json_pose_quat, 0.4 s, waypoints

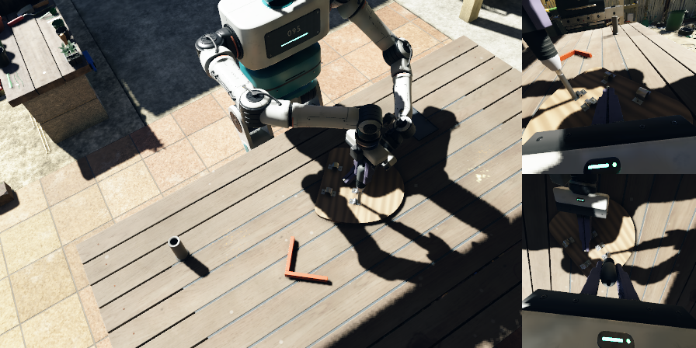R 562 -39 175, 0 1 -100, 100 0 0, 31. L 473 -23 28, 0 -90 -44, -100 0 0, 2. Base. Camera 1113 -584 1287, -54 21 -81, 51 85 -12
{"right": {"position": [0.562, -0.039, 0.175], "rotation": [0.005, -0.708, -0.706, -0.002], "gripper": 0.031}, "left": {"position": [0.473, -0.023, 0.028], "rotation": [0.373, 0.600, -0.602, 0.372], "gripper": 0.002}, "base": [0.000, 0.000, 0.000]}

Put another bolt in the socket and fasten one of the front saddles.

{"right": {"position": [0.559, -0.044, 0.183], "rotation": [0.001, -0.712, -0.702, 0.000], "gripper": 0.022}, "left": {"position": [0.473, -0.023, 0.026], "rotation": [0.367, 0.604, -0.603, 0.369], "gripper": 0.000}}
